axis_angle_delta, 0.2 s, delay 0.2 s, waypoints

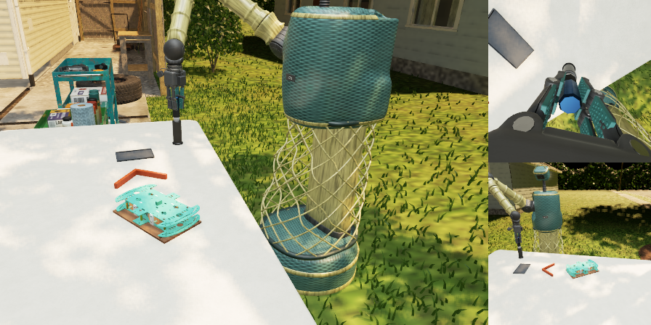R 639 -231 180, 1 -2 -100, -92 -38 0, 26. Base. Camera 1210 1270 599, -48 -78 -40, -86 52 3

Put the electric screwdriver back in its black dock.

position: -0.1 0.0 -0.3; rotation: -0.85 0.52 0.10 0.2; gripper: 0.0
base: 0.0 0.0 0.0
